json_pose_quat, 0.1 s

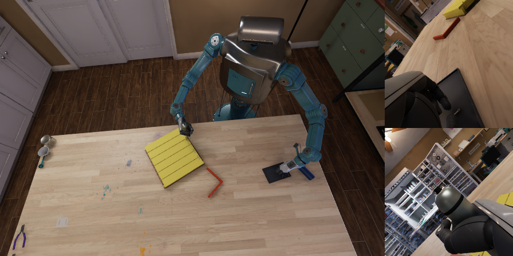R 629 -13 200, -20 98 -2, 98 20 -3, 0, tips 35 64 103, 20 38 68, 6 37 67. L 442 513 7, 5 -2 -100, -91 40 -5, 3, tips 18 -34 106, 18 -60 108, 6 -43 75. Base. Camera 955 301 1157, -32 -32 -89, -62 78 -6
{"right": {"position": [0.629, -0.013, 0.200], "rotation": [0.550, -0.459, -0.546, -0.434], "gripper": 0.000, "thumb": [0.035, 0.064, 0.103], "index": [0.020, 0.038, 0.068], "middle": [0.006, 0.037, 0.067]}, "left": {"position": [0.442, 0.513, 0.007], "rotation": [0.016, -0.547, 0.837, -0.021], "gripper": 0.003, "thumb": [0.018, -0.034, 0.106], "index": [0.018, -0.060, 0.108], "middle": [0.006, -0.043, 0.075]}, "base": [0.000, 0.000, 0.000]}

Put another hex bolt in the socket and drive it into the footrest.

{"right": {"position": [0.629, -0.014, 0.194], "rotation": [0.556, -0.458, -0.541, -0.435], "thumb": [0.035, 0.065, 0.102], "index": [0.021, 0.045, 0.057], "middle": [0.005, 0.046, 0.057]}, "left": {"position": [0.443, 0.513, 0.007], "rotation": [0.015, -0.543, 0.839, -0.021]}}
